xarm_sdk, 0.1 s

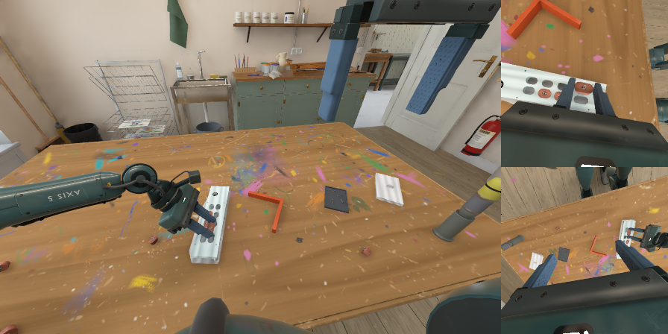R 292 -196 1184, 1 0 -100, 0 100 0, 110. L 413 42 840, -13 -59 -80, -98 20 1, 34. Base. Camera 115 -16 1248, 79 -15 -60, -18 -98 0
right.set_servo_cartesian([291.6, -196.5, 1184.0, -179.9, 0.4, 179.9])
right.set_gripper_position(850)
left.set_servo_cartesian([413.1, 41.6, 840.4, 179.6, -37.1, -101.5])
left.set_gripper_position(264)
base.move(0.0, 0.0, 0.0)

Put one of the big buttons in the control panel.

right.set_servo_cartesian([291.5, -196.4, 1184.0, -179.9, 0.4, 179.9])
left.set_servo_cartesian([412.3, 42.8, 831.4, 179.6, -37.1, -101.4])
left.set_gripper_position(0)
base.move(-0.1, 0.1, 0.0)
